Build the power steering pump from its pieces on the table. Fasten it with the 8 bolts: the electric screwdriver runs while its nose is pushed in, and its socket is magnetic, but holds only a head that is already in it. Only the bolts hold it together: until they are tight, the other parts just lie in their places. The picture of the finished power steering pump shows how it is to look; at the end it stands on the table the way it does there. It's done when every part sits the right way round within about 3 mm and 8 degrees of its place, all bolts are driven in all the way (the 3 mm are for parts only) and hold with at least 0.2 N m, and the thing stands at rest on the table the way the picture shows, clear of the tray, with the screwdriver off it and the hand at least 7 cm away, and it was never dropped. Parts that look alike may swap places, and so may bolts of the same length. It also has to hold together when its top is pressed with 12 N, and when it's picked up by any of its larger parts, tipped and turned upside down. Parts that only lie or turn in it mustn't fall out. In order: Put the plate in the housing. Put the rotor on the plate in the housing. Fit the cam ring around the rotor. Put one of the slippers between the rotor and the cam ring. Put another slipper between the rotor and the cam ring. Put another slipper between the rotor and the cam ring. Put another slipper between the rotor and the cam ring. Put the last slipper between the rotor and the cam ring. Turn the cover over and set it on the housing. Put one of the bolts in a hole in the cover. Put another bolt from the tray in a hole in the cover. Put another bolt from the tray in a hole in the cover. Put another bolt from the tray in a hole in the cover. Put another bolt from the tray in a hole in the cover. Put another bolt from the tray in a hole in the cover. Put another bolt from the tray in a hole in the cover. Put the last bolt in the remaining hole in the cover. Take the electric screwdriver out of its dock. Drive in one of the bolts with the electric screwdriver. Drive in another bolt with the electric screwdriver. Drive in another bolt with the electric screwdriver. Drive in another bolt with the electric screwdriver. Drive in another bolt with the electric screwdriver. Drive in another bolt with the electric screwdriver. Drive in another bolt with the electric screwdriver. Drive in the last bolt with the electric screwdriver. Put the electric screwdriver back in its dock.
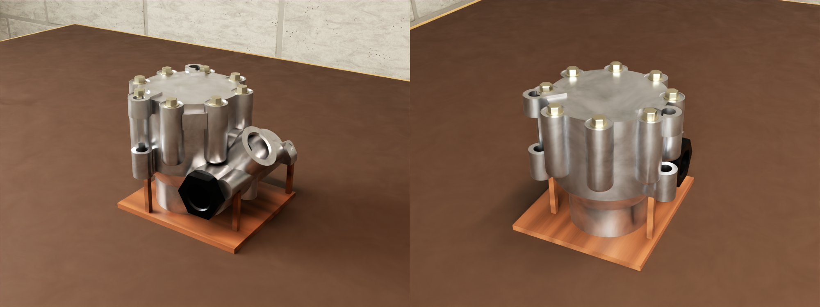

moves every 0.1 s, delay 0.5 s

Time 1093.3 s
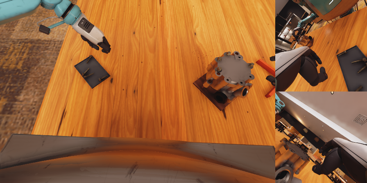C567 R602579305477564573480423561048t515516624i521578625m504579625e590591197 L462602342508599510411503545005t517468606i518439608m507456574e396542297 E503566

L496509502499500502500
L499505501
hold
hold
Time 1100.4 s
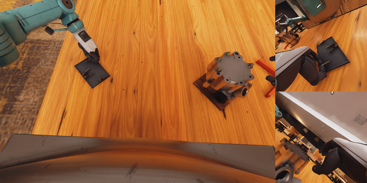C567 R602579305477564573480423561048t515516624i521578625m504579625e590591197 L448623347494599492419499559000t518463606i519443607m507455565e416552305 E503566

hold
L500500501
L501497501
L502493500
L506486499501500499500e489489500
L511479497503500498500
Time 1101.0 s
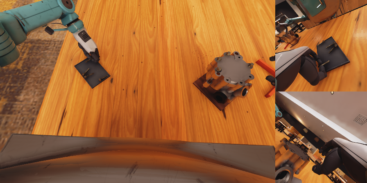C567 R602579305477564573480423561048t515516624i521578625m504579625e590591197 L448623347493599492419499559000t518463605i519443607m507455565e416552305 E503566

L516472494504500496500i500501500
L523468491505500495500
L530467489507500494500
L536468487508500493500t500498500i500502499
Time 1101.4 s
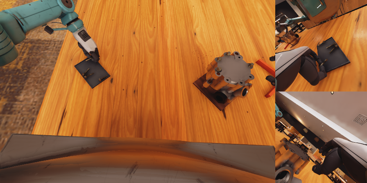C567 R602579305477564573480423561048t515516624i521578625m504579625e590591197 L448621347493599492419499559000t518463605i519443607m507455565e415551305 E503566

L540471485508500492500e488488495
L543473483508500492500
L545476483508500492500
L546478483509501492500
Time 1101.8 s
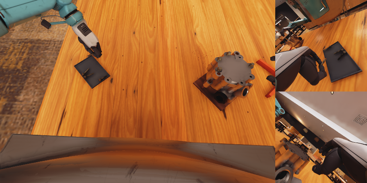C567 R602579305477564573480423561048t515516624i521578625m504579625e590590197 L455610345498600498419499559000t518462605i519444607m507455565e407544303 E503566

L547481483509501492500e505494504
L547482483508500492500
L548483483508500492500
L548484483509501492500
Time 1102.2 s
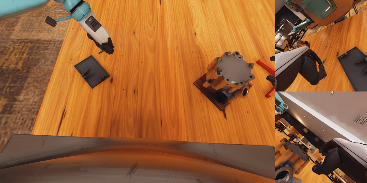C567 R602579305477564573480423561048t515516624i521578625m504579625e590591197 L472598339508599511419500559000t518462605i519444607m507455565e402539301 E503566

L549486483509501492500e519494509
L549488483509500492500
L549489482508500492500
L549490483508500492500e529493510
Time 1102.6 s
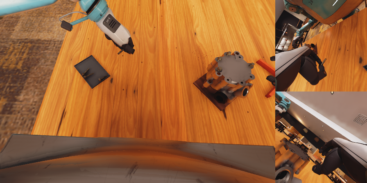C567 R602579305477564573480423561048t515516624i521578625m504579625e590591197 L492589332519596523420501559000t518461605i519444607m507455565e404537303 E503566

L549491483509501492500
L549492482509501492500
L549493483509500492500
L550493484509500492500
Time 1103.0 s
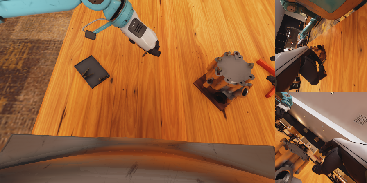C567 R602579305477564573480423561048t515516624i521578625m504579625e590591197 L513583325529589535420503560000t518461605i519444607m507455565e413535307 E503566

L550494484509500492500
L551495484509500492500
L551497484509500492500
L550499484509500492500
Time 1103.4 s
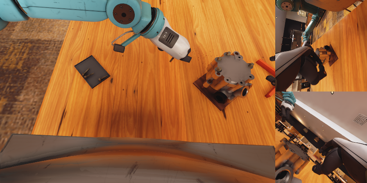C567 R602579305477564573480423561048t515516624i521578625m504579625e590591197 L534579318539581545421504561000t518461605i519444607m507455565e426533311 E503566

L548501484509500492500
L544504485508500493500
L537507488507499494500
L529510492506499496500
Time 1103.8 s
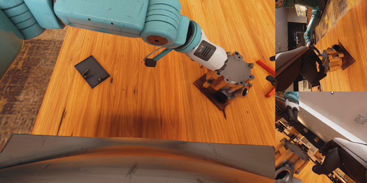C567 R602579305477564573480423561048t515516624i521578625m504579625e590591197 L555575311548570554422505562000t518461605i519444607m507455565e444537312 E503566

L519511495504499497500
L511509498503500498500
L505507499
L501505501
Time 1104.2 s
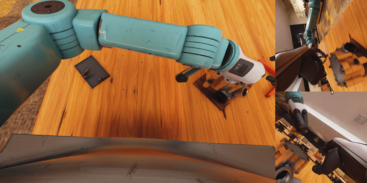C567 R602579305477564573480423561048t515516624i521578625m504579625e590591197 L576575304555557561423507564000t518461605i519444607m507455565e461547307 E503566

hold
hold
L500501500
hold
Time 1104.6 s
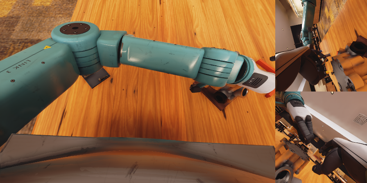C567 R602579305477564573480423561048t515516624i521578625m504579625e590591197 L585578301558551564423507564000t518461605i519444607m507455565e469554302 E503566

hold
hold
hold
hold
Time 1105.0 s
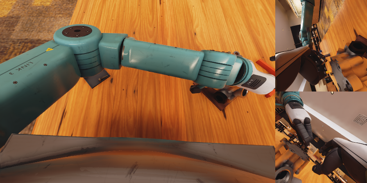C567 R602579305477564573480423561048t515516624i521578625m504579625e590591197 L585579302558550565423506564000t518461605i519444607m507455565e469555302 E503566

hold
hold
Li500502500
hold
Lt500498499
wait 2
Li500502499
hold
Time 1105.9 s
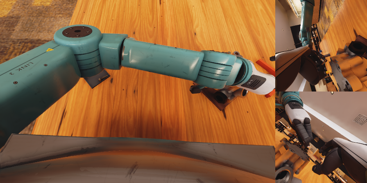C567 R602579305477564573480423561048t515516624i521578625m504579625e590591197 L585580302558550565423506564000t518461605i519444607m507455565e469555301 E503566

hold
hold
hold
hold
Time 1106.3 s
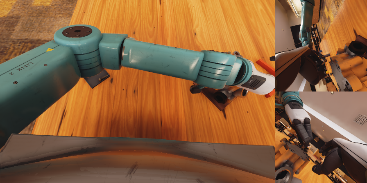C567 R602579305477564573480423561048t515516624i521578625m504579625e590591197 L585580302558550565423506564000t518461605i519444608m507455565e469555301 E503566

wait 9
Lt500498500
hold
Li500503499
hold
Li501503498
Lt501497499
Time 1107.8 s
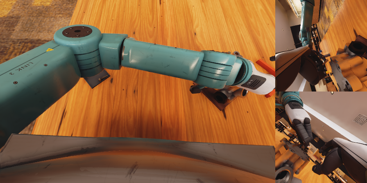C567 R602579305477564573480423561048t515516624i521578625m504579625e590591197 L585580302558550565423506564000t518461605i519444607m507455565e469555301 E503566

hold
hold
Lt500498499
hold
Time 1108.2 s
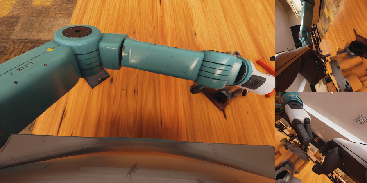C567 R602579305477564573480423561048t515516624i521578625m504579625e590591197 L585580302558550565423506564000t518461606i519445608m507455565e469555301 E503566

hold
hold
hold
hold
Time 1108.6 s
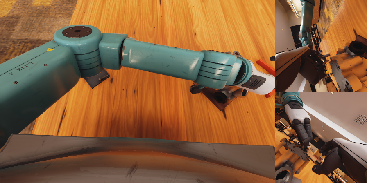C567 R602579305477564573480423561048t515516624i521578625m504579625e590591197 L585580302558550565423506564000t518461606i519445607m507455565e469555301 E503566

hold
hold
hold
hold
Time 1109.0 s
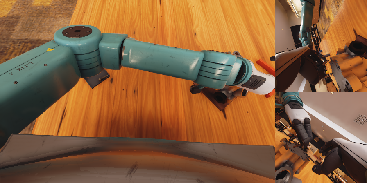C567 R602579305477564573480423561048t515516624i521578625m504579625e590591197 L585580302558550565423506564000t518461606i519445607m507455565e469555301 E503566

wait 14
L500499500
R499499502499498499500 L500498500
R498497504499496499500 L500496500501501499500
R497495507498493498500 L499496500503503498500
R496494509498490497500 L499496500506505498500
R494493512497487496500 L499496499509507497500
R493492515496485495500 L500496499510509495500
R491491516496484495500 L499498500511510494500
R491491516496484494500 L499499501512510494500
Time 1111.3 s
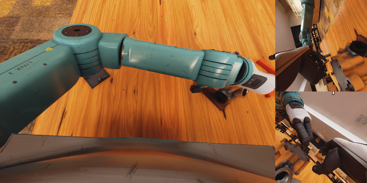C567 R602578306475565571477424561048t515516624i521578625m504579625e592590198 L585579302559549564424506565000t518461606i519445607m507455565e469554302 E503566

R490492517497483494500 L499500500513511493500
R490493518497483494500 L500500500513511492500i500503499
R490494518498483494500 L500502500511511492500
R490494518498483493500 L500502499510510493500
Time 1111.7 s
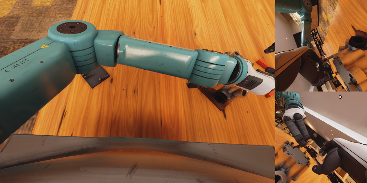C567 R599576311466571562460429558048t515516624i521578625m504579625e603586206 L585576301568537563432502573000t518461606i519445607m507455565e467553303 E503566

R490494518499483493500 L500505500508508494500
R490495518499484493500 L500507500506506495500t501497499
R490496518499484493500 L500507500504504496500
R490496518500484493500 L500507500
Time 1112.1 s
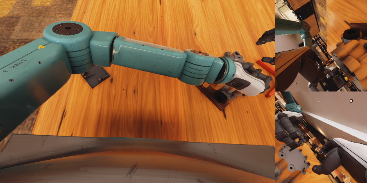C567 R594573318458576549441436549048t515516624i521578625m504579625e616579219 L586576301580518557444494582000t518461606i519445608m507455565e463555304 E503566

R490496518500483494500 L500505500501501499500
R489495517500483494500 L500504500
R489495518501484493500
R489496518502484493500
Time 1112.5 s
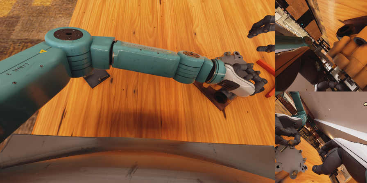C567 R590571325456582537424444534048t515516624i521578625m504579625e623571234 L586577300587506549452489587000t518461606i519445608m507455565e462558303 E503566

R489496517502484493500
R489496516502485494500
R491495514502487495500
R493496511502490496500
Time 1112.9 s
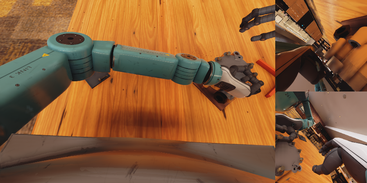C567 R586569332456586526414451513048t515516624i521578625m504579625e623565252 L586579300588503547453489588000t519461606i519445608m507455565e462560302 E503566

R495498507501493497500
R497499504501496498500
Lt500497499
hold
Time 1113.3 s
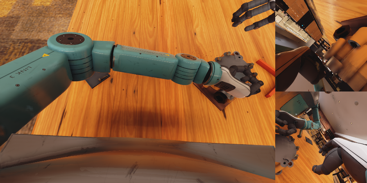C567 R581568339459589518409459492048t515516624i521578625m504579625e617560269 L586579300588503548453489588000t519461606i519445608m507455565e462560302 E503566

hold
hold
hold
hold
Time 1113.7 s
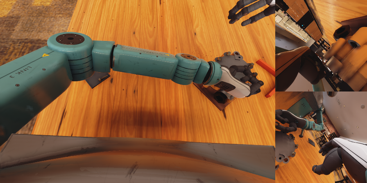C567 R580567341460590516409463482048t515516624i521578625m504579625e613557277 L586579300588504548453489588000t519461606i519445608m507455565e462560302 E503566

hold
Li501503498
hold
hold
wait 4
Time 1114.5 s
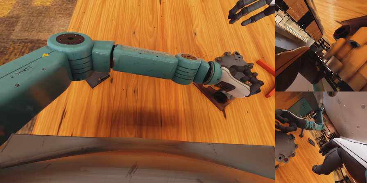C567 R580567341461590516409463482048t515516624i521578625m504579625e613557277 L586579300588504547453489588000t518460606i519445608m507455565e462560302 E503566

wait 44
L500500500498500502500
L499500500496499504500
L499499499494499506500
L499499499492499507500
L499499499491500508500
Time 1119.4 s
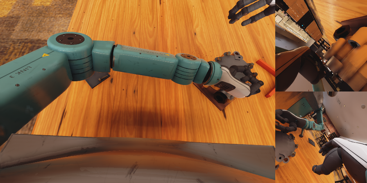C567 R580567341461590516409463483048t515516624i521578625m504579625e613557277 L586579300588504547453489588000t518460606i519445608m507455565e462560302 E503566

L499500500492500508500
L500500500493500507500
L500500499494499505500
L500501500496499503500
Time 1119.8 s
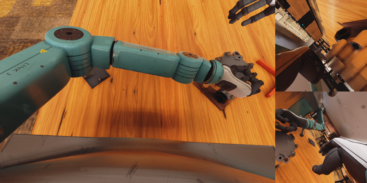C567 R580567341461590516409463483048t515516624i521578625m504579625e613557277 L586579300587510548453491588000t518460606i519445608m507455565e462556304 E503566

L500502500
hold
L501501500
L501501501
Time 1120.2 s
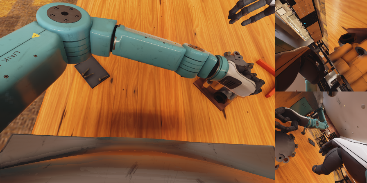C567 R580567341461590516409463483048t515516624i521578625m504579625e613557277 L585580300585525546453496588000t518460606i519445608m507455565e465546306 E503566

L501501500501500498500
L499501499503500495500
L497502499504500493500
L496502499504500494500
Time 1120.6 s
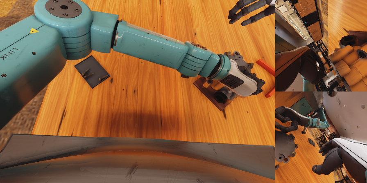C567 R580567341461590516409463483048t515516624i521578625m504579625e613557277 L585581300584529546453498588000t518460606i519445608m507455565e465544306 E503566

L497503499503500495500
Lt501497498
hold
hold
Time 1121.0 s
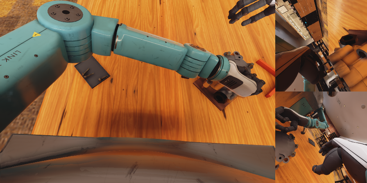C567 R580567341461590516409463483048t515516624i521578625m504579625e613557277 L586581300585525546453498588000t518460606i519445608m507455565e465548306 E503566

hold
hold
hold
hold
